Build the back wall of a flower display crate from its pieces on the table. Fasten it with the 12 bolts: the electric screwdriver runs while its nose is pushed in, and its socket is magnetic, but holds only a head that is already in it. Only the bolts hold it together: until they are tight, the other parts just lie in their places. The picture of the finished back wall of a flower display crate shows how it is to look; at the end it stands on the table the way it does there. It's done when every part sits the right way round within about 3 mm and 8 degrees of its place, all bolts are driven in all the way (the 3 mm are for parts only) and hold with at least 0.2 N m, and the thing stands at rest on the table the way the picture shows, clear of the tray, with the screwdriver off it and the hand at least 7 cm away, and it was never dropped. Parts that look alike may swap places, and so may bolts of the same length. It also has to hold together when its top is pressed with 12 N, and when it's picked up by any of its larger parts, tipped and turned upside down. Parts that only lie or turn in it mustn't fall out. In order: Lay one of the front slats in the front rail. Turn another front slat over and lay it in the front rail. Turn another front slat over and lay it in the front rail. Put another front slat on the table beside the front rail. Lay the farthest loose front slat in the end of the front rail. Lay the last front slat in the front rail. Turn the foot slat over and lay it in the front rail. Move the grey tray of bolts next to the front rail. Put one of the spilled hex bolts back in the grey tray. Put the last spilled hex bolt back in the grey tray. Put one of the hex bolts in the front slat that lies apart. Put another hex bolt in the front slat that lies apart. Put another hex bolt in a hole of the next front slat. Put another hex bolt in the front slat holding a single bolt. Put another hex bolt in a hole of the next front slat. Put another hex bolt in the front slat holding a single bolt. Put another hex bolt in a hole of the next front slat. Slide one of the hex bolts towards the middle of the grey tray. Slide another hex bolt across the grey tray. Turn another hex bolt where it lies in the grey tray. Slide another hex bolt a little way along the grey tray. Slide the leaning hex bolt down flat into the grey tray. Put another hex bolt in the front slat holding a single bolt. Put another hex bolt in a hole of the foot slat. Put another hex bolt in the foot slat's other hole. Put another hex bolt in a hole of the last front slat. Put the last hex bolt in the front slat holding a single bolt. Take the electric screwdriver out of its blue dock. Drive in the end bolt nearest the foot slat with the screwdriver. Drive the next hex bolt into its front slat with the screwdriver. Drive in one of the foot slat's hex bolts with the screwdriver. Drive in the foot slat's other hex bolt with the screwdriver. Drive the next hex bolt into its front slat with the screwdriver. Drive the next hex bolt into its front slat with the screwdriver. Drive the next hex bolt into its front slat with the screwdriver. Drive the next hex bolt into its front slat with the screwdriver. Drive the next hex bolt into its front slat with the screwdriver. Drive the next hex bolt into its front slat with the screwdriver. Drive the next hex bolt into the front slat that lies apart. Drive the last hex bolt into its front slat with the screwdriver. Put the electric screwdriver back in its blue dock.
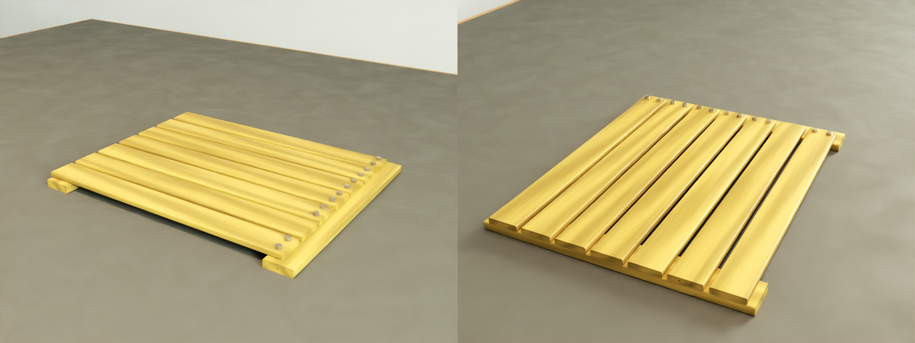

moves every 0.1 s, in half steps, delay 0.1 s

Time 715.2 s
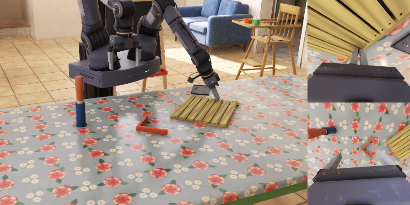C521 R472609636501600500587499549110e423522690 L583666704544590508485499599006e513557733

hold
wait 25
L499498502
L500498503
hold
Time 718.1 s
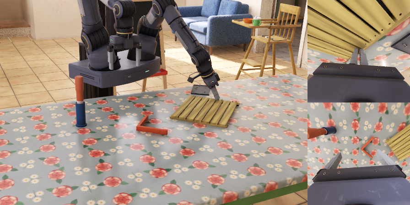C521 R472609636501600500587500549110e423522690 L583666703543590508485499599006e513557733

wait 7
L500500503
L499504504
L498504503
L499506502
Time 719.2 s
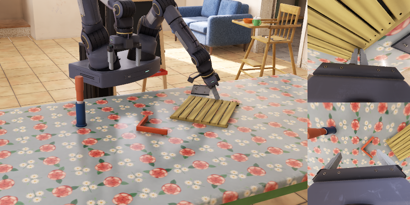C521 R472609636501600500587499549110e423522690 L583666704544590507485499599006e514557733

L499508502
hold
L499502502
L499504502
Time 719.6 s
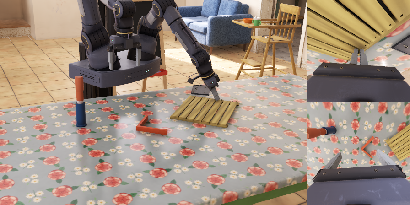C521 R473609636501600500587500549110e423522690 L583667703543590508485499599006e514558732

hold
L500498503
hold
hold
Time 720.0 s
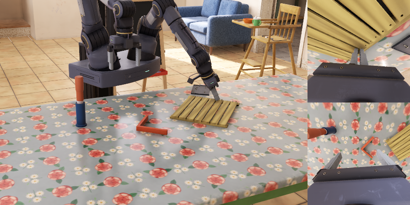C521 R472609636501600500587499549110e423522690 L583667703544590508485499599006e514558732

hold
hold
hold
hold
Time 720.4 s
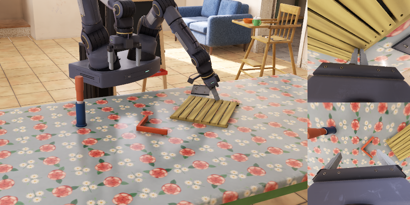C521 R472609636501600500587500549110e423522690 L583667703543590508485499599006e514558733

hold
L499500502
hold
hold
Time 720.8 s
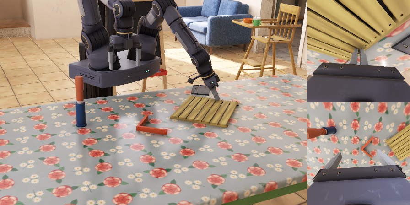C521 R472609636501600500587500549110e423522690 L583667704543590508485499599006e514558732

hold
hold
hold
hold
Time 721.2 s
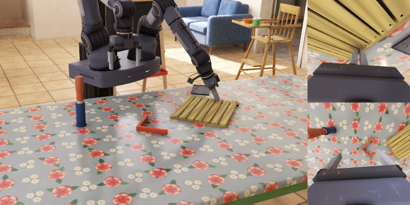C521 R472609636501600500587500549110e423522690 L583667703543590508485499599006e513558732

hold
hold
hold
hold
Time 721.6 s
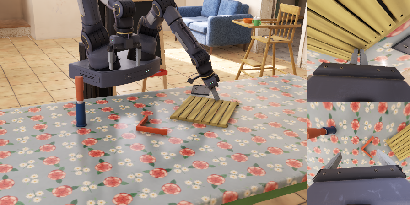C521 R472609636501600500587500549110e423522690 L583667703543590508485499599006e513558732

hold
hold
hold
hold
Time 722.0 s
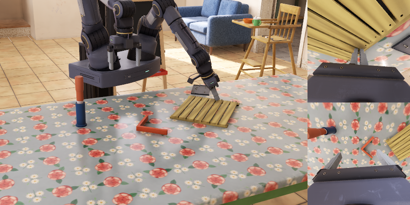C521 R472609636501600500587500549110e423522690 L583667703543590508485499599006e513558732

hold
hold
hold
hold
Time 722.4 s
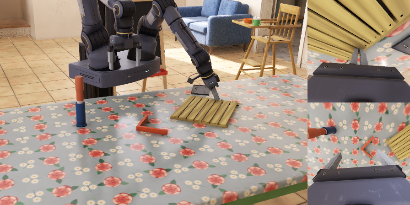C521 R472609636501600500587500549110e423522690 L583667703543590508485499599006e513558732

hold
hold
hold
hold
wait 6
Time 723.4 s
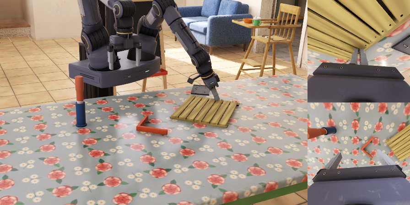C521 R472609636501600500587500549110e423522690 L583667703543590508485499599006e513558732

hold
hold
hold
hold
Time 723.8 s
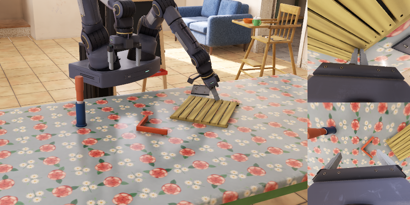C521 R472609636501600500587500549110e423522690 L583667703543590508485499599006e513558732

hold
hold
hold
hold
